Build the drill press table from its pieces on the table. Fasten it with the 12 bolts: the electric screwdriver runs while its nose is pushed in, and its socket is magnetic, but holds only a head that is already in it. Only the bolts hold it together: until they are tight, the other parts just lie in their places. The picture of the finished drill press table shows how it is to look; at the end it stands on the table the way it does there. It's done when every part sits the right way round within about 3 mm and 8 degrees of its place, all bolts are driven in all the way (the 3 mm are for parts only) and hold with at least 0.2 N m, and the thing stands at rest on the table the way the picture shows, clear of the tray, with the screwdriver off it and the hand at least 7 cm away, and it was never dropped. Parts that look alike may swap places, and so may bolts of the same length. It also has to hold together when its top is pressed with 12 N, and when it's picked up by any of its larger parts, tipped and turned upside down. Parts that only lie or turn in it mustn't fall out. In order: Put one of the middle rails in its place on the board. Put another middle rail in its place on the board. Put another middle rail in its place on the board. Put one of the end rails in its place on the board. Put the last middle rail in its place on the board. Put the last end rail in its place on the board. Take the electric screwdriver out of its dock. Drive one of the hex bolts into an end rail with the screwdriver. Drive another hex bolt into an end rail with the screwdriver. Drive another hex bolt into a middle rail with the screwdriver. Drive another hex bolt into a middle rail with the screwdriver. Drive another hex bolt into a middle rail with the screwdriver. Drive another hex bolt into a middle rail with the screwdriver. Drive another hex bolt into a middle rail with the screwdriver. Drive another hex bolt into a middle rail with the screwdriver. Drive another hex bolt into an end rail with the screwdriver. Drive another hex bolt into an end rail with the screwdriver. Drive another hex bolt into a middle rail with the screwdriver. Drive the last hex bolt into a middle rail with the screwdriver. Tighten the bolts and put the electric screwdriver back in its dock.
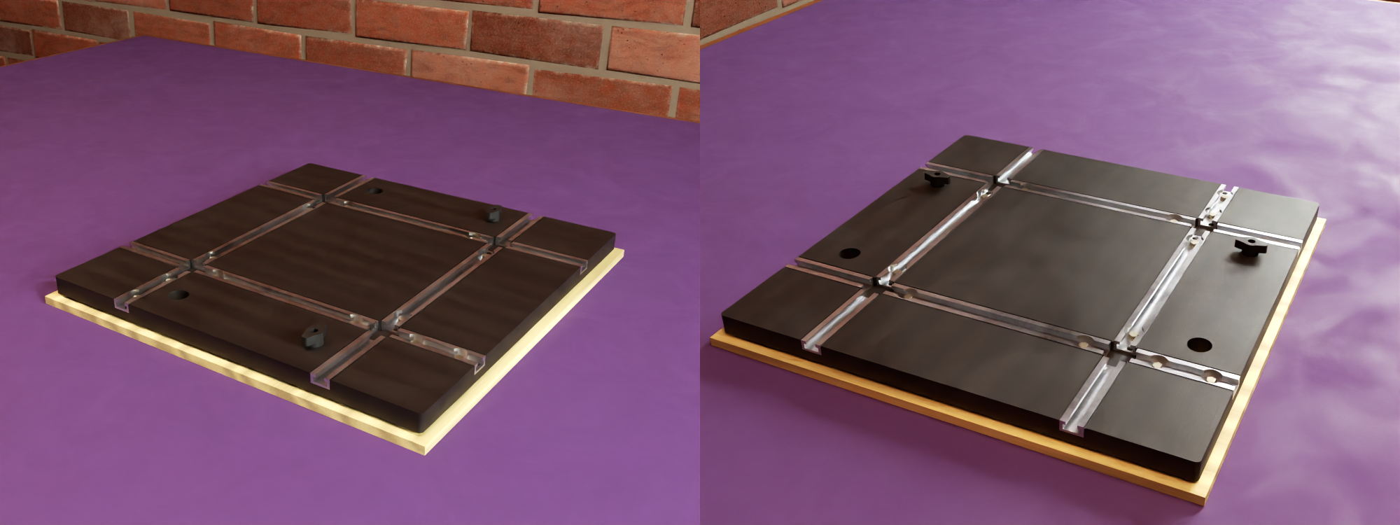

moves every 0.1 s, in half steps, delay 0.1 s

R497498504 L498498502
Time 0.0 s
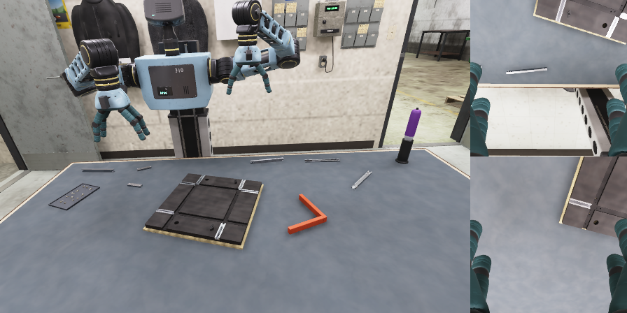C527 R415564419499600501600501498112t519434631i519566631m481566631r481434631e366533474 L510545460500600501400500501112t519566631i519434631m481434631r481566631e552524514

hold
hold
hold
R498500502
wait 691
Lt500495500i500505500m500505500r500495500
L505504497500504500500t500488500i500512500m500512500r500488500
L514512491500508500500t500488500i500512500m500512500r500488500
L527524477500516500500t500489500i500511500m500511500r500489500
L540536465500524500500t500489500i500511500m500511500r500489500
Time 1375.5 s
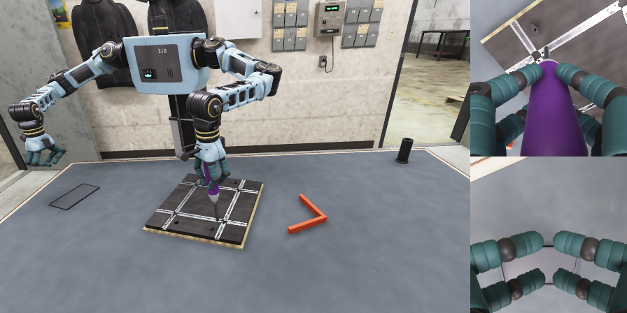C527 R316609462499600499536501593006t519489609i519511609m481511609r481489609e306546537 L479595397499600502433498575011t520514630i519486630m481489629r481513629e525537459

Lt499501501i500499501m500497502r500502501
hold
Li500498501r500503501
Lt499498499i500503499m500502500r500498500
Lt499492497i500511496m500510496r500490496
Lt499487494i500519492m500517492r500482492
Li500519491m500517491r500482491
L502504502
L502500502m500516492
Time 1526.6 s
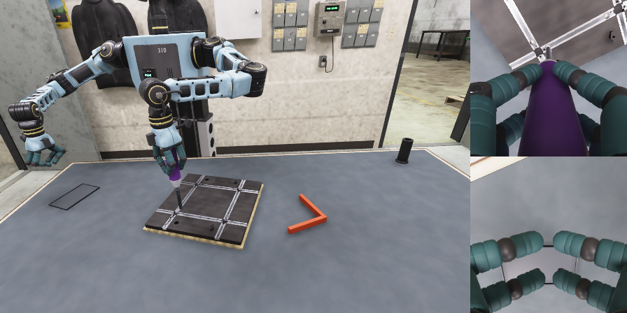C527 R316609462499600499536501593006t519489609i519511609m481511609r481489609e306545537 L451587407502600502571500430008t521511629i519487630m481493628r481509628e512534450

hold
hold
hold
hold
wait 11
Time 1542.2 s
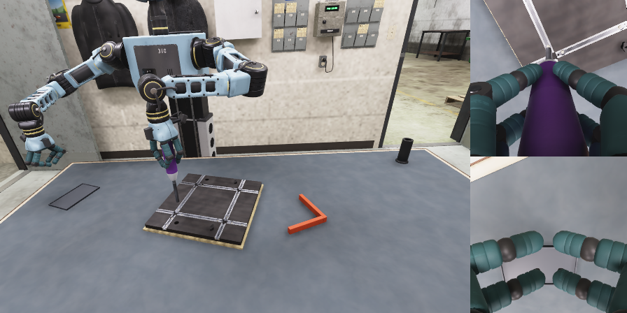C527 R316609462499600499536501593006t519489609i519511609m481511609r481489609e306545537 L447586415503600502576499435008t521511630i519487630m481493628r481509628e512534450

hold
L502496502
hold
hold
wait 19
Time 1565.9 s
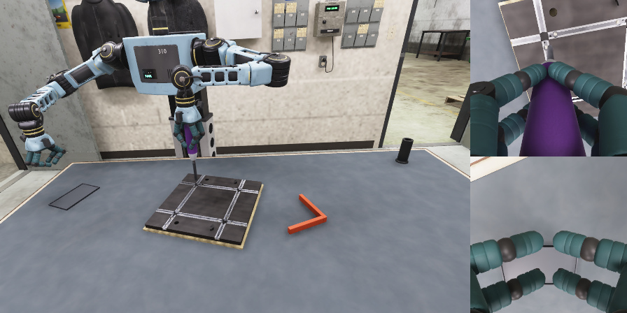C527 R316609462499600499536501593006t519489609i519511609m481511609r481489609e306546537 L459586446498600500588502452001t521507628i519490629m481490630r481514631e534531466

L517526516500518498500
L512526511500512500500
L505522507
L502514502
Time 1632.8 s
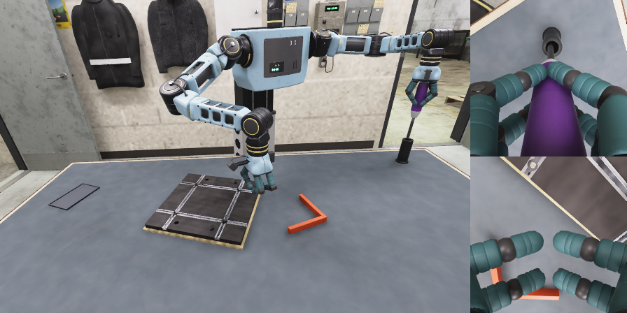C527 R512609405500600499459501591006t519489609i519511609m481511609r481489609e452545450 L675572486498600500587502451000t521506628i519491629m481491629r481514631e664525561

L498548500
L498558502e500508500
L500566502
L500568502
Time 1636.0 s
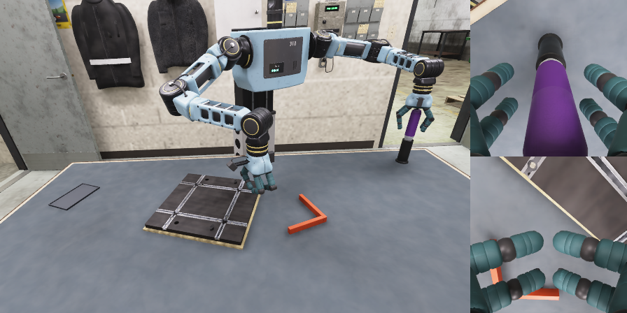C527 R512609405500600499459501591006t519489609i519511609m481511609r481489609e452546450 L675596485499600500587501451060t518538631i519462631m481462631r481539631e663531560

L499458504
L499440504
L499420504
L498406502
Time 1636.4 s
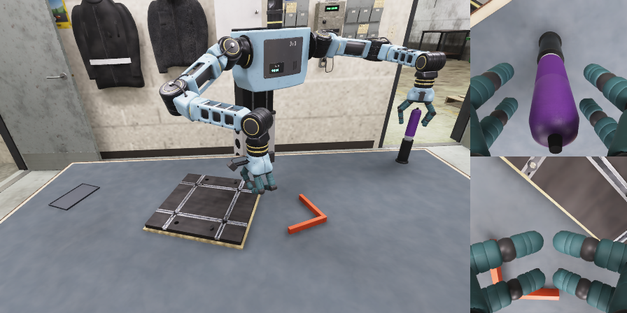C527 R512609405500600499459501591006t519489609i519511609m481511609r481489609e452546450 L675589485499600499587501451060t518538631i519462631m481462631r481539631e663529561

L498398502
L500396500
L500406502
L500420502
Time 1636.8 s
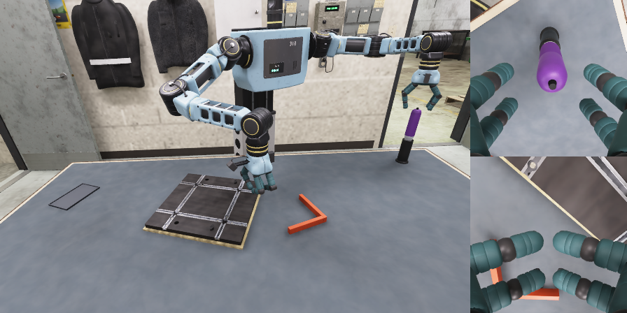C527 R512609405500600499459501591006t519489609i519511609m481511609r481489609e452546450 L675572485499600499587501451060t518538631i519462631m481462631r481539631e664526561

L499440504
L499458504e502484492
L500476502
hold
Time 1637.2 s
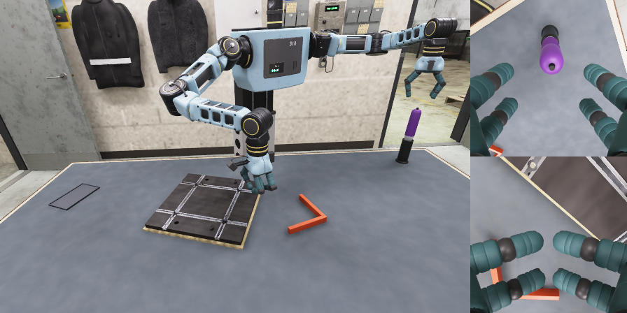C527 R512609405500600499459501591006t519489609i519511609m481511609r481489609e452546450 L675562486499600499587501451060t518538631i519462631m481462631r481539631e664523560

hold
hold
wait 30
R500492502
R500484502
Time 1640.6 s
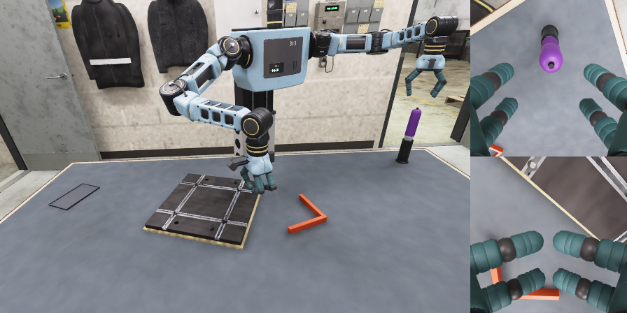C527 R512609405500600499459501591006t519489609i519511609m481511609r481489609e452546450 L676562485499600500587501451060t518538631i519462631m481462631r481539631e664522559

R500470502
R497460504
R498448502
R496440501
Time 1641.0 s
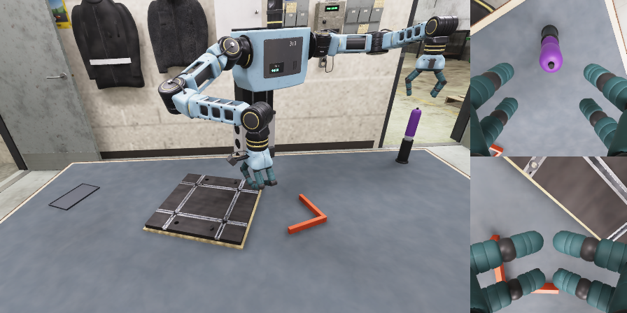C527 R512604405500600499459501591006t519489609i519511609m481511609r481489609e451544450 L676562485499600500587501451060t518538631i519462631m481462631r481539631e664522559

R498440500
R498444500
R500456500
R500468500
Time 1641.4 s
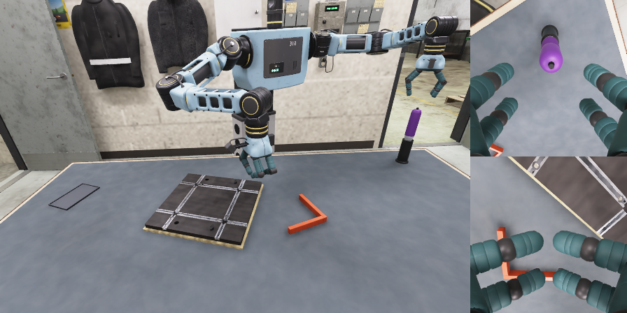C527 R512595404500600499459501591006t519489609i519511609m481511609r481489609e450542449 L676562485499600500587501451060t518538631i519462631m481462631r481539631e664522559

R500482502
hold
hold
hold
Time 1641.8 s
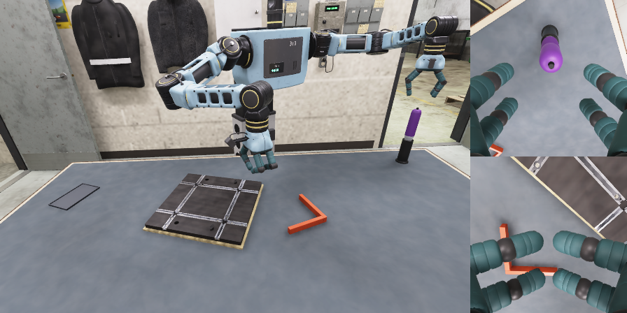C527 R512592404500600499459501591006t519489609i519511609m481511609r481489609e450541449 L676562485499600500587501451060t518538631i519462631m481462631r481539631e664522559

hold
hold
hold
hold
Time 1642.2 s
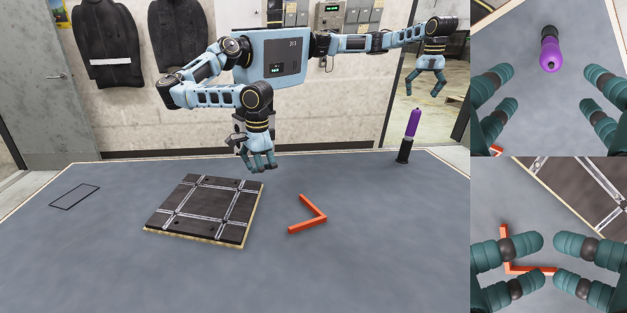C527 R512592404500600499459501591006t519489609i519511609m481511609r481489609e450541449 L676562485499600500587501451060t518538631i519462631m481462631r481539631e664522559

hold
hold
hold
hold
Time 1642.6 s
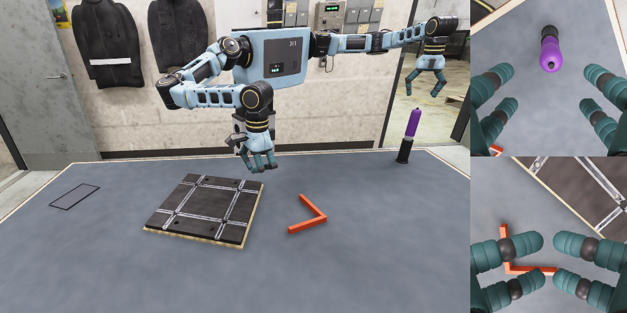C527 R512592404500600499459501591006t519489609i519511609m481511609r481489609e450541449 L676562485499600500587501451060t518538631i519462631m481462631r481539631e664522559

done
